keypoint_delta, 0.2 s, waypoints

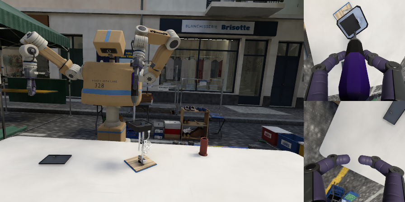R -646 117 828, 0 100 0, 46 0 -89, 14, tips 0 -16 130, 0 15 131. L -81 45 746, -7 96 -27, 12 -26 -96, 27, tips 0 23 146, 0 -20 146. Base. Camera 409, 1 14 99, 100 -4 0

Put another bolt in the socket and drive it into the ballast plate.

R500500500498500504502500496i500500500 L500501500498503514502496486t500475489i500537480 B500500500
